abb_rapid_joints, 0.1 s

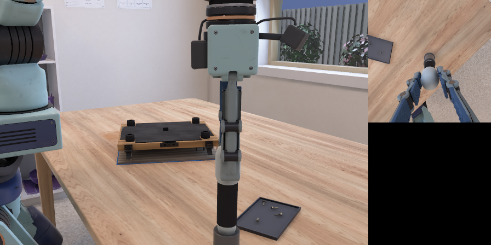R joints 68 32 3 92 -2 55 -31, 251 -482 205, 0 -1 -100, -54 -84 0, 36. Torso joints 352. Base. Camera -43 -867 375, 48 84 -24, 87 -50 -1
MoveAbsJ [67.8,32.0,3.4,92.3,-2.0,55.4,-30.9], vmax, fine, tool0;
g_MoveTo 35.7;
Set_torso [351.6];
Set_base [0.0,0.0,0.0];

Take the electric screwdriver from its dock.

g_MoveTo 26.1;
Set_base [0.0,0.2,0.0];
